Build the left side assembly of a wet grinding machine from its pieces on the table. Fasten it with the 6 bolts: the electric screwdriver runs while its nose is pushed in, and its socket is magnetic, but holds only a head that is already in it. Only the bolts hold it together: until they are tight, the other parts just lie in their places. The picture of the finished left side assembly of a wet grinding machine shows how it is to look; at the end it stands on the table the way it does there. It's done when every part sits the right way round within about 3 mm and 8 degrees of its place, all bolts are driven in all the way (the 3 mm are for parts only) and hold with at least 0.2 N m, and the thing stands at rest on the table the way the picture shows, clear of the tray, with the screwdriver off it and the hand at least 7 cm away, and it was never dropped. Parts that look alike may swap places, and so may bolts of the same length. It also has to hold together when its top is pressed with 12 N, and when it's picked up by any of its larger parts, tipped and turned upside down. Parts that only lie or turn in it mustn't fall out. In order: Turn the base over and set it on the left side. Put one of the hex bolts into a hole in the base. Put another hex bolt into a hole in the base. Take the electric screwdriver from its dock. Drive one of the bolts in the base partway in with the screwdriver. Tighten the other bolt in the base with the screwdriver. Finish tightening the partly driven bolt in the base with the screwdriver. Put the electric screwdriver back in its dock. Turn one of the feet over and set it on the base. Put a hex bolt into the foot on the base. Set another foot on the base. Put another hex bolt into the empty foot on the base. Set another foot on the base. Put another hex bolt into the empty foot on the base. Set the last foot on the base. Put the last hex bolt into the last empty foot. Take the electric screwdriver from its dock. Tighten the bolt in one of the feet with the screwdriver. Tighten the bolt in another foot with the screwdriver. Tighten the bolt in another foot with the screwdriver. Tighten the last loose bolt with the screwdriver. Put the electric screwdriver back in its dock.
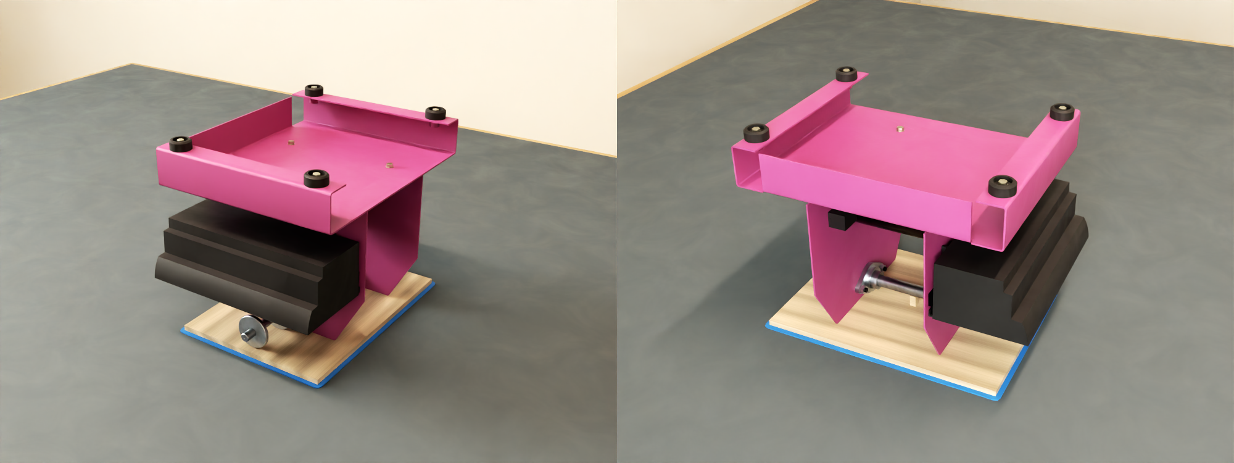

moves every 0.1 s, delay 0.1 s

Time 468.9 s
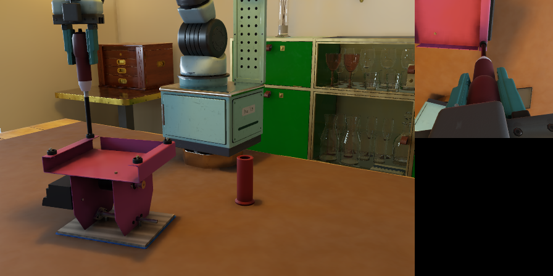C516 R434521483500600500400500508037e476429544

hold
R500500499500500501500
hold
hold
R500500500
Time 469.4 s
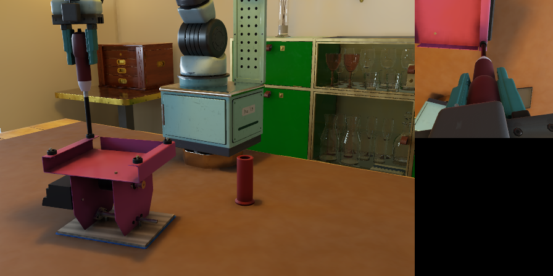C516 R434521483500600500400500508037e476429544

hold
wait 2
R501500499
hold
R499500501
R498500501
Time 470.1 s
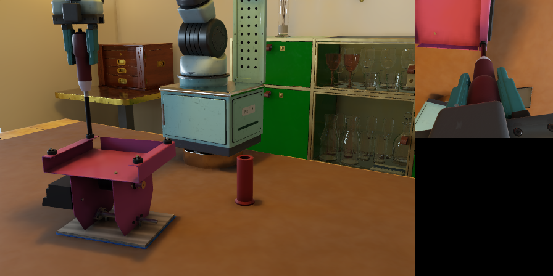C516 R434521483500600501400500508037e476429544

R499499499
R500500498
R501500500
R500500501
R499500500
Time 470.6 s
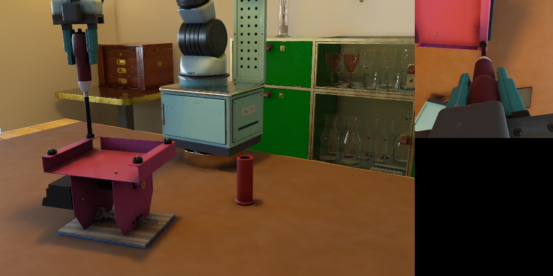C516 R434521483500600500400500508037e476429544

R498500499
R499500499
R500500500
hold
hold
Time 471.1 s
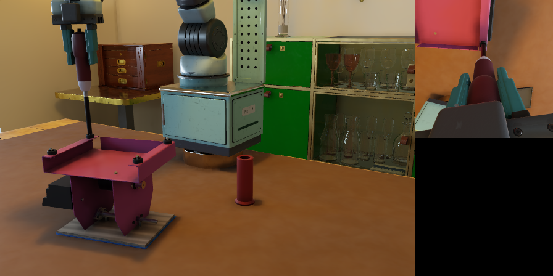C516 R434521483500600500400500508037e475429544

hold
hold
Re497500503
hold
R500501500
R500502500
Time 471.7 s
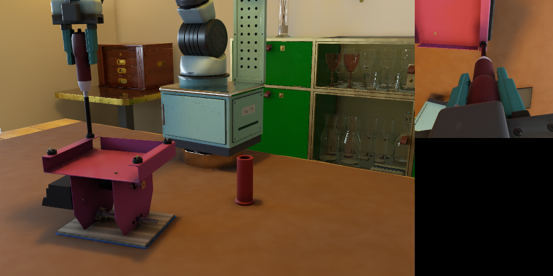C516 R434521483501600500400500508037e475429545

R500503500
hold
R500503500
hold
R500503500
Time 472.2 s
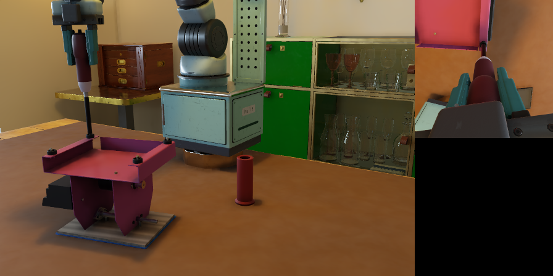C516 R434522483500600500400500508037e475429545

hold
R500503500
R500504500
hold
hold
